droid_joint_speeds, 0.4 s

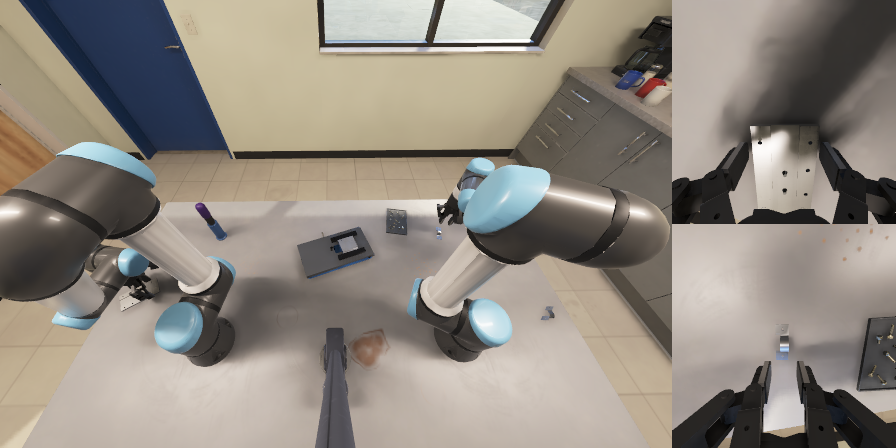R joints -26 2 127 130 90 -13, 497 -484 859, 0 1 -100, 23 97 1, 29. L joints -80 1 145 146 90 -136, 246 717 782, -1 -1 -100, -82 -57 1, 77. Camera -86 -1 1616, 60 -1 -80, -1 -100 0

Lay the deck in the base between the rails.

[0.00, 0.00, 0.00, 0.00, 0.00, 0.00, 0.66, 0.00, 0.01, 0.00, 0.00, 0.00, 0.00, 0.34]
